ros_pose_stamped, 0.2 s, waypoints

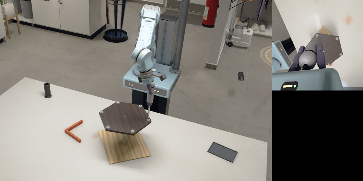R 596 210 398, -1 32 -95, 100 1 -1, 34. Base. Camera 1850 564 1266, -79 -27 -56, -36 93 6
pose: {position: {x: 0.5959, y: 0.2100, z: 0.3982}, orientation: {x: -0.696, y: -0.699, z: -0.110, w: 0.119}}
gripper: {position: 0.0340}
base: {forward: 0.0000, left: 0.0000, turn_left: 0.000}

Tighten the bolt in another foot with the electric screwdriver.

pose: {position: {x: 0.5957, y: 0.2129, z: 0.3962}, orientation: {x: -0.696, y: -0.699, z: -0.109, w: 0.119}}
gripper: {position: 0.0005}
